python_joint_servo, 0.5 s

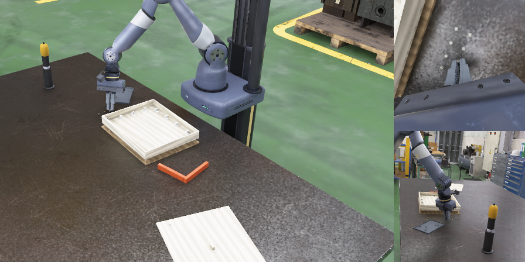R joints 27 46 92 26 38 -87, 504 -161 16, 22 18 -96, 64 -77 0, 6. Torso joints 430. Base. Camera 1514 1369 1062, -60 -59 -54, -73 68 5
arm.servo_j([0.474, 0.798, 1.611, 0.448, 0.662, -1.514])
arm.gripper.move(0.006)
torso.move(0.430)
base.move(0.000, 0.000, 0.000)

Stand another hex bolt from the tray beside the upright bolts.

arm.servo_j([0.473, 0.797, 1.611, 0.446, 0.664, -1.512])
arm.gripper.move(0.021)
